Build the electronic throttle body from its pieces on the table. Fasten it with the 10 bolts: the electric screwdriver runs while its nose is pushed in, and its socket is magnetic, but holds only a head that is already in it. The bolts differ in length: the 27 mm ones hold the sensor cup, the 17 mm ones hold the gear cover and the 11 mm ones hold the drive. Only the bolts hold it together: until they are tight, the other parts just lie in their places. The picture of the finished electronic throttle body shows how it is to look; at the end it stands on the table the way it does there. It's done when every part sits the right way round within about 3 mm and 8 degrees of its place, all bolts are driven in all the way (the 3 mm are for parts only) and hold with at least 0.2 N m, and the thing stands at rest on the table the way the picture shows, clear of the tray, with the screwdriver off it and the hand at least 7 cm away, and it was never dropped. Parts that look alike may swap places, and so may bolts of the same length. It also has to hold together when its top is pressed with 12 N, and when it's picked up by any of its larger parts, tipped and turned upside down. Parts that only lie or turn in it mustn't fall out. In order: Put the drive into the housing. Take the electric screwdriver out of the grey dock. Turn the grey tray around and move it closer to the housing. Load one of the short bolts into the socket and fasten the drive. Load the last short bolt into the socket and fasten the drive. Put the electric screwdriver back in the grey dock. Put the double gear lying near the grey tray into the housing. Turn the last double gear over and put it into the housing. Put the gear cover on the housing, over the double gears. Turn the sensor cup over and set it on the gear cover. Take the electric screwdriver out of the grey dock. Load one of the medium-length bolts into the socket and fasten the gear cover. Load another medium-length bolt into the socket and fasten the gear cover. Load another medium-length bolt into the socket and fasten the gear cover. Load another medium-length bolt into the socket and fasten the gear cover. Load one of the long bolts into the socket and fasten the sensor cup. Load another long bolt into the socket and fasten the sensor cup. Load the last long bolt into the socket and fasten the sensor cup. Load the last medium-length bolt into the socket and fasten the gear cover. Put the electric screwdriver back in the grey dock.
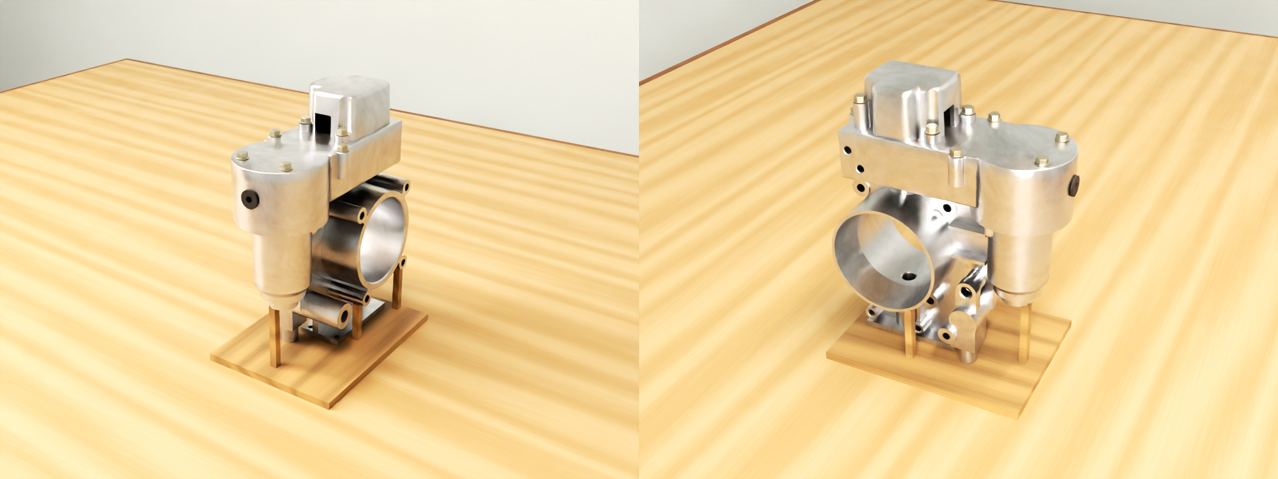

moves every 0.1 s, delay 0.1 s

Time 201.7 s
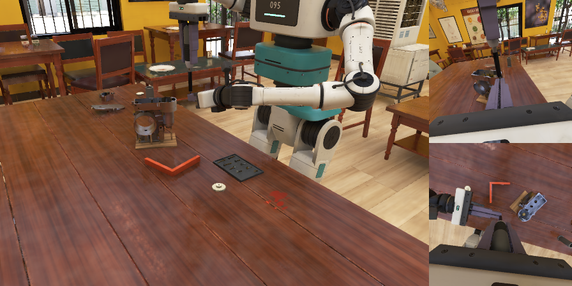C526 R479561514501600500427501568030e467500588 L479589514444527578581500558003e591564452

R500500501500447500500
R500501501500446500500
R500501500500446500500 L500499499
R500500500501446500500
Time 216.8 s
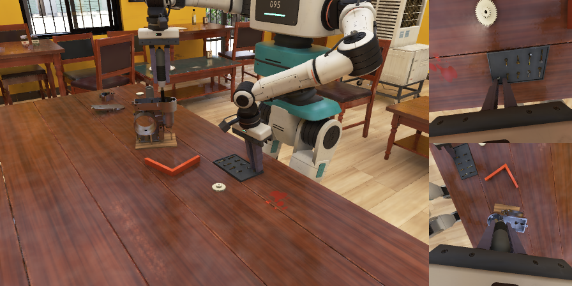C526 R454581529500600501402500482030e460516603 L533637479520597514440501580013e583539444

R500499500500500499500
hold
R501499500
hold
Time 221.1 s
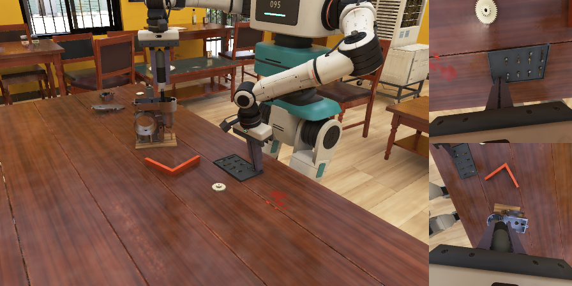C526 R454582529500600501402500483030e460516603 L534637479520597514440501580003e583539444

L495485502503504503500
R500505500 L489480507506508506500
L482477513509513510500
L475476516512518515500e507493497
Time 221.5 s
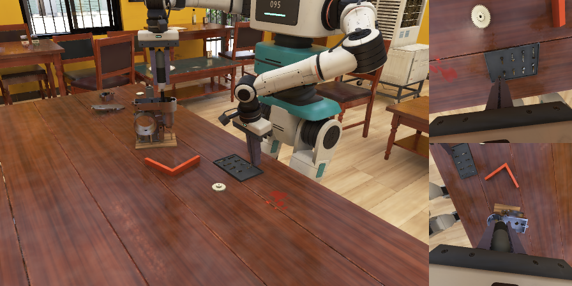C526 R453582529500600501402500482030e460516603 L531632481516597518446494584003e585537443

L471476518514522518500
L469476519513523520500
L469477519512522522500
R500505500 L469477519511521523500
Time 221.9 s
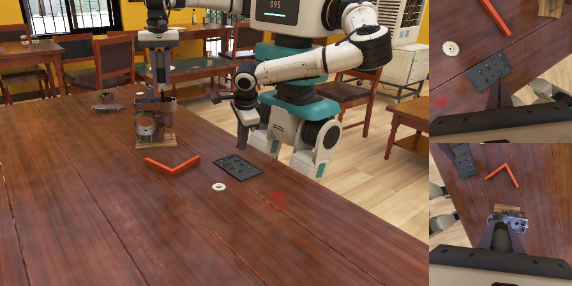C526 R453583529500600501402501482030e460517603 L519621488499594534479467592003e588536442

L470477519510521524500
L470477520508520526500
R501505500 L469477520507519527500
L469476519505519528500
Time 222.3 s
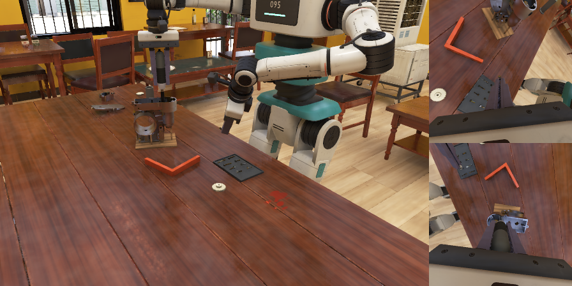C526 R453583529500600501402501482030e460517603 L506610497479583551524454585003e590539442

R500505500 L470475518504517529500
R500505500 L469474518503516530500
L467474518502515530500
R500505500 L469477517501512529500
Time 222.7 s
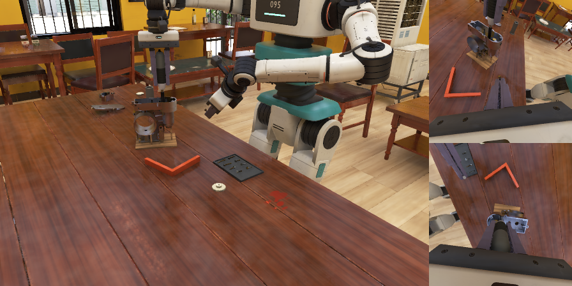C526 R454583529500600501402500482030e460517603 L493599506462566564563468571003e590545444

L474482515500509526500
R500505500 L481487511499507520500
L488490508499504512500
L494495503500501506500
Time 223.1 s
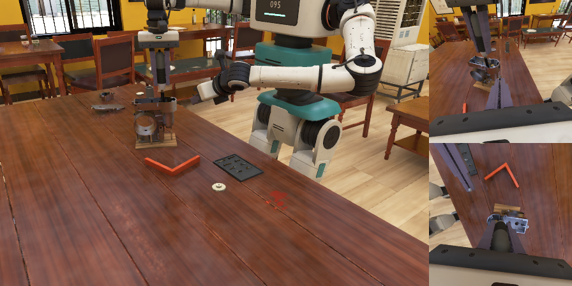C526 R453583529500600501402500482030e460517603 L481591513450549572581496559003e588553448

L498499501
hold
hold
hold
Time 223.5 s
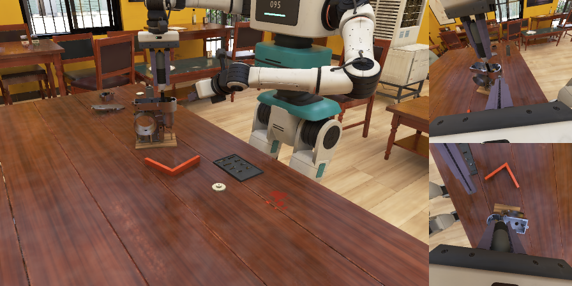C526 R454583529500600501402500481030e460517603 L480589513448546572581500558003e587555448

hold
hold
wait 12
R501502500
R501497499
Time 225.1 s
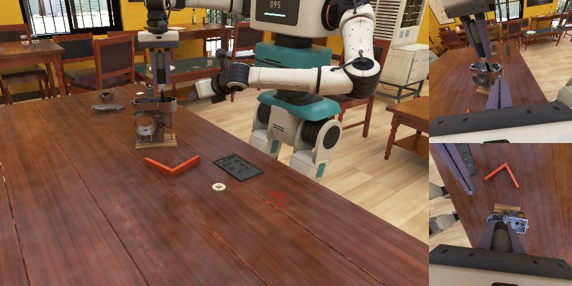C526 R453583529500600501402500482030e460517603 L480589514448546572581500558003e587554448

R501489500
R502479500
R507469498 L501499500
R513469494500502500500
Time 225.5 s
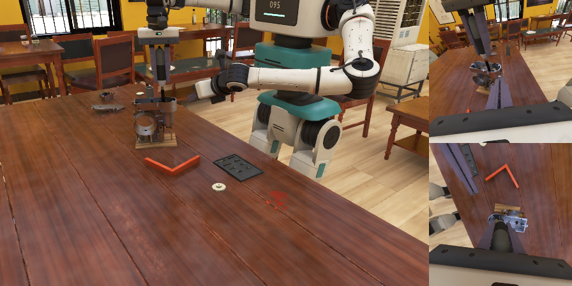C526 R454579529501600501402501482030e460515603 L480590513448546572581500558003e587555448

R521472488501505500500
R528473483501506500500
R533473480500506500500
R535473479499507500500e512481478
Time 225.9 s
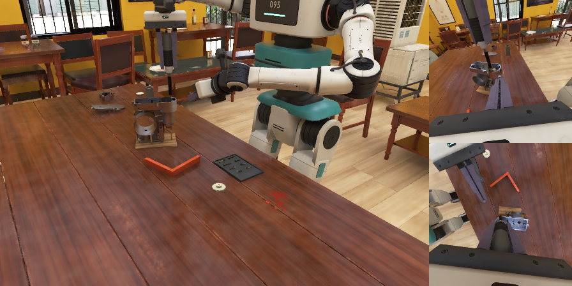C526 R463566524501600501401501488030e462508598 L480589513448546572581500558003e588554448

R533478481500507500500 Le499497498
R527485485500506500500
R518492490
R509499495500501500500
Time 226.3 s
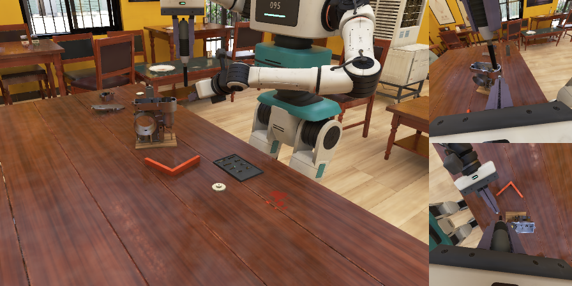C526 R477556516501600501400501499030e467502588 L480589513448546572581500558003e587554447

R503501498500501500500
hold
hold
R500499500
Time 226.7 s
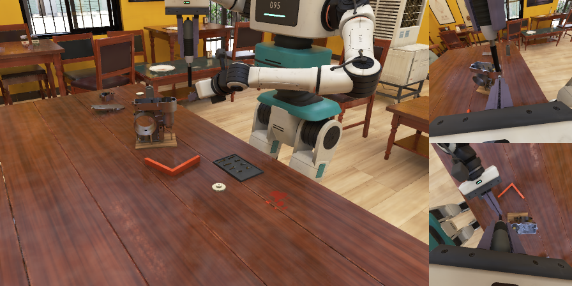C526 R479556514501600501400501500030e468501587 L480589513448546572581500558003e587554447

hold
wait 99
R501504499500517500500
R502510499500539500500
R502510500500551500500
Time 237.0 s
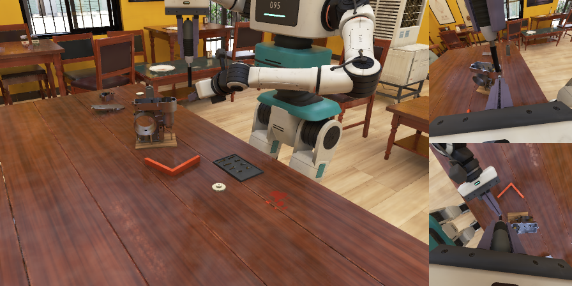C526 R479557514501600501401501511030e468501587 L480589513448546572581500558003e587554448

R501507500499553500500 L500499500
R500504501499538500500
R500503501
R500502500501486500500
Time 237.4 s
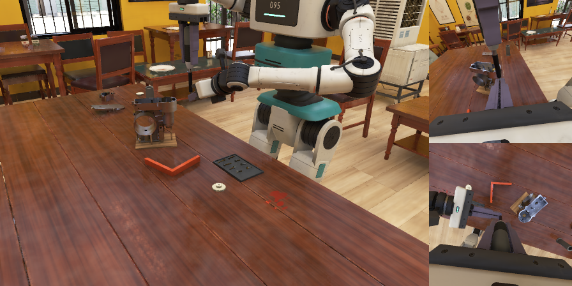C526 R479561514501600499431501572030e467501588 L480589513448546572581500558003e587554447

R500502500501461500500
R500501500500449500500
R500501501500446500500
R499501500500445501500
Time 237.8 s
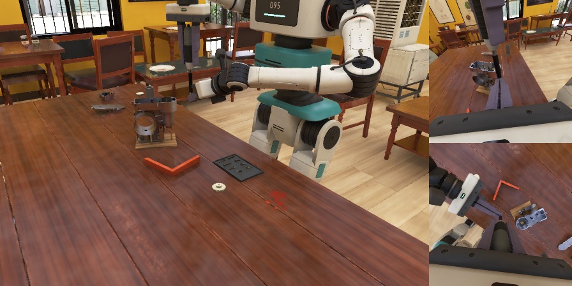C526 R479561514501600500406501533030e467503587 L480590513448547572581500558003e587553447

R500501499500445500500
R500501499500446500500
R500501500499447500500
R500501500499462500500
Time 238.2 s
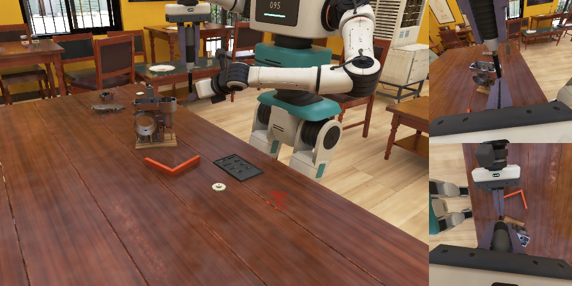C526 R479561514500600501412501452030e467506586 L480590513448547572581500558003e587553447

R500501500500484500500
hold
R500500500
hold
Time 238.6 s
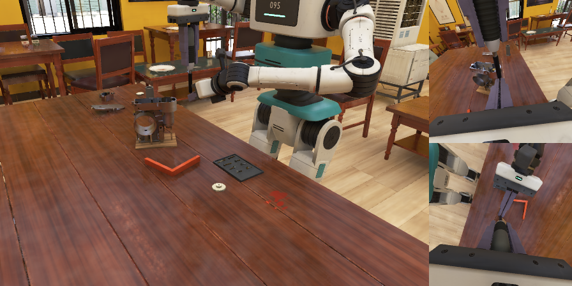C526 R479562514500600501434501425030e467507586 L480589513448546572581500558003e587554447

hold
hold
hold
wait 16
L500500500500501500515
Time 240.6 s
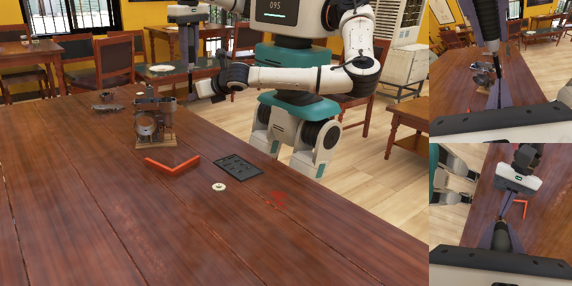C526 R479562514500600501433501425030e466507586 L480589513448546572581500558003e587554447

L500500500500501500514
hold
hold
R500498500 L501500500
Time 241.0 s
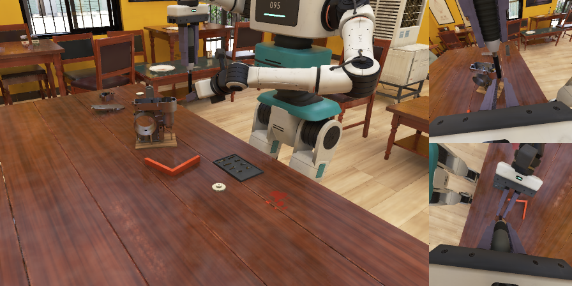C526 R479562514500600501433501425030e466507586 L480589513449546573582500558017e587554448

R499496501500501500500 L503498497
R496494504500504500500 L506496492499500499500
R489495510500509500500 L510496483496500497500
R481498516500513500500 L516497474492500494500
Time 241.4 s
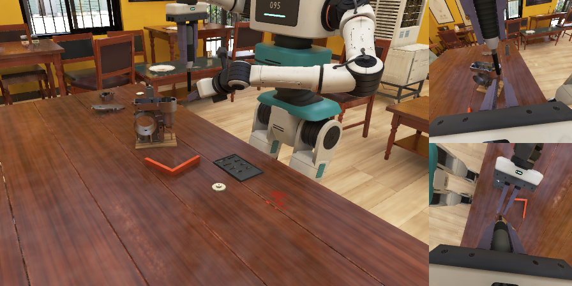C526 R478561515500600501430501429030e466507587 L482588511449548572582500558017e588553447

R472502523500518500500e491499526 L523500466486500490500
R466507528500523500500 L528503462482500487500
R464509529500524500500 L530504459480500485500
R466513528500523500500 L531505458479500484500
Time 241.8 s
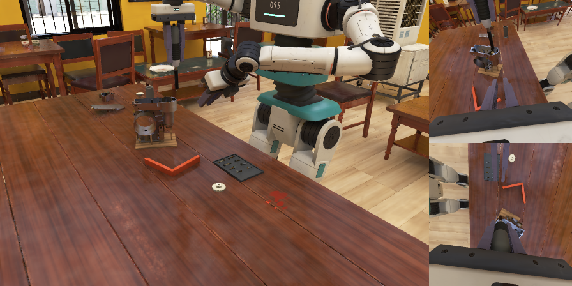C526 R465563526500600501412501453030e463507598 L492588495458570558581500558017e593542442

R471517523500520500500 L530504456478501484500
R478521518501516500500 L529504454478501484500
R486523511501510500500 L531504452478500484500
R493521506500505500500 L532504453479500484500
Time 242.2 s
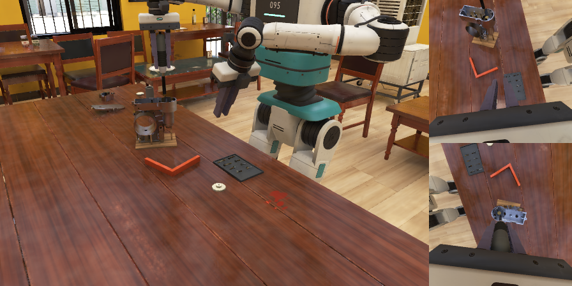C526 R454571536501600501402501479030e460511609 L505590475477592531582501558017e594531440

R497514503 L528502457481500485500e492483500
R500508500e500502502 L522501463483500487500
R500503499 L515500475488500491500
L509499486493500494500
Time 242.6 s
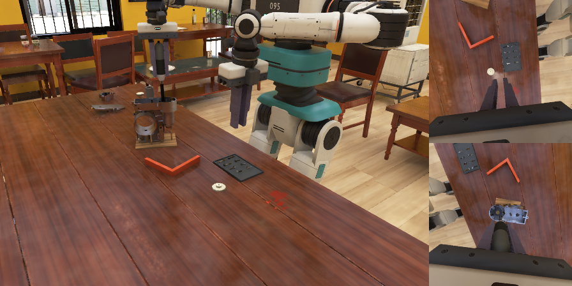C526 R452577537501600501402501482030e459515611 L516591458496600505582500558017e592524440

L504500494
hold
hold
hold
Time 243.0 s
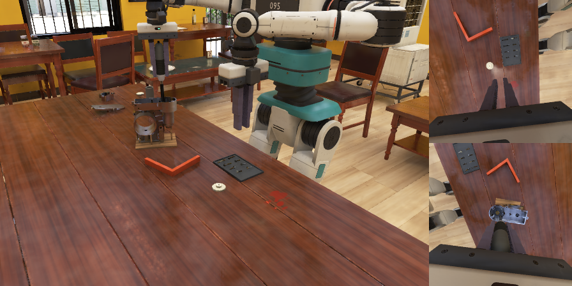C526 R452577537501600501402501482030e459514611 L517591455500600501582499558017e591523440

hold
hold
hold
hold
L501500500
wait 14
